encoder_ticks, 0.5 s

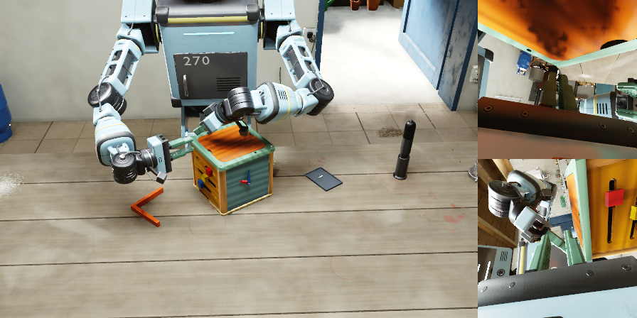R joints 81 19 -66 45 -29 99 -9, 512 -62 242, -52 85 1, -1 1 -100, 24. L joints 78 21 -60 94 102 -81 125, 416 -35 235, -38 -65 -66, 87 -48 -2, 6. Torso joints 465. Base. Camera 1756 80 1049, -82 1 -57, 2 100 -2
2971,2261,1293,2561,1719,3170,1945,24,2941,2285,1363,3113,3213,1131,3473,6,465,0,0,2048

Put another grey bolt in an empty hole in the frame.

2972,2262,1293,2562,1719,3170,1946,24,2943,2291,1358,3118,3212,1139,3477,0,465,0,0,2048
